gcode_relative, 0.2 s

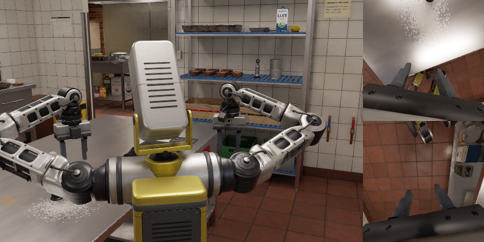R 335 -263 237, 0 0 -100, 33 94 0, 50. L 335 273 234, 0 0 -100, 39 -92 0, 56. Base. Camera -890 89 653, 96 -14 -24, -15 -99 -1

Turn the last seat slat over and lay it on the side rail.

T2 G91 G1 X4.6 Y20.1 Z-6.1 A0.0 B0.0 C8.7 S56.2
